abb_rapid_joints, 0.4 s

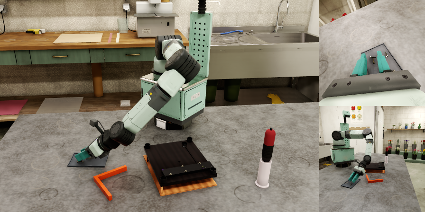R joints -49 83 -45 93 -19 25 -57, 527 -55 41, 29 -77 -57, -94 -35 0, 32. Camera 1141 840 712, -71 -58 -40, -63 78 0
MoveAbsJ [-49.4,83.4,-44.8,93.4,-19.2,25.1,-56.8], vmax, fine, tool0;
g_MoveTo 32.0;

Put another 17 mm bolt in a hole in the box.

MoveAbsJ [-50.3,84.7,-45.2,94.1,-19.8,22.6,-56.2], vmax, fine, tool0;
g_MoveTo 14.0;
